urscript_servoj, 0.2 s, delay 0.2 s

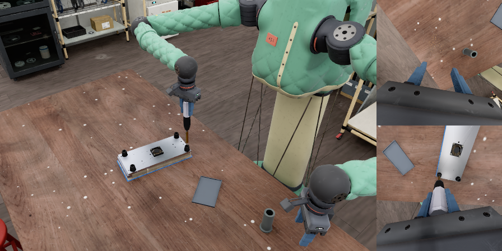R joints 75 43 -83 127 -101 93 -114, 588 -91 260, 0 1 -100, 28 -96 -1, 29. L joints 55 76 -54 103 -93 90 -18, 698 574 284, 2 -9 -100, -67 -74 6, 60. Torso joints 758. Base. Camera 1261 790 1061, -48 -62 -62, -79 61 0
servoj([1.3156, 0.7513, -1.4473, 2.2112, -1.7561, 1.6315, -1.9839]) # right
rq_move(187) # right
servoj([0.9645, 1.3274, -0.9493, 1.7935, -1.6257, 1.5670, -0.3190]) # left
rq_move(115) # left
set_torso([0.758])
set_base([0.000, 0.000, 0.0000])

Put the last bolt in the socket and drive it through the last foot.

servoj([1.3173, 0.7517, -1.4458, 2.2117, -1.7534, 1.6329, -1.9838]) # right
rq_move(211) # right
servoj([1.0158, 1.3353, -0.9890, 1.7655, -1.6894, 1.6270, -0.3085]) # left
set_base([0.000, 0.000, 0.0002])
